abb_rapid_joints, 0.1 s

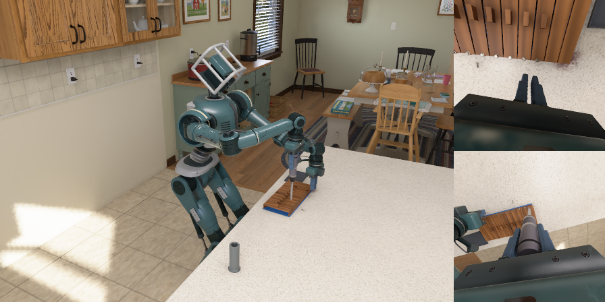R joints 95 30 -79 80 -88 104 54, 527 -151 263, -1 0 -100, -6 -100 0, 32. L joints 60 2 -47 56 40 -101 27, 570 55 66, 0 0 -100, 17 99 0, 8. Torso joints 360. Base. Camera 1035 -1644 985, -45 80 -39, 87 49 0
T_ROB_R: MoveAbsJ [94.5,29.7,-79.3,79.9,-88.0,103.5,54.4], vmax, fine, tool0;
T_ROB_R: g_MoveTo 32.3;
T_ROB_L: MoveAbsJ [59.6,1.5,-46.9,56.0,40.5,-101.3,27.4], vmax, fine, tool0;
T_ROB_L: g_MoveTo 8.0;
Set_torso [360.0];
Set_base [0.0,0.0,0.0];

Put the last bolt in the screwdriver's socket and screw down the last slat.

T_ROB_R: MoveAbsJ [94.6,29.8,-79.2,79.9,-87.9,103.6,54.4], vmax, fine, tool0;
T_ROB_R: g_MoveTo 0.1;
T_ROB_L: MoveAbsJ [59.6,1.5,-46.9,56.0,40.4,-101.3,27.4], vmax, fine, tool0;
T_ROB_L: g_MoveTo 9.0;
Set_base [0.0,-19.4,0.0];
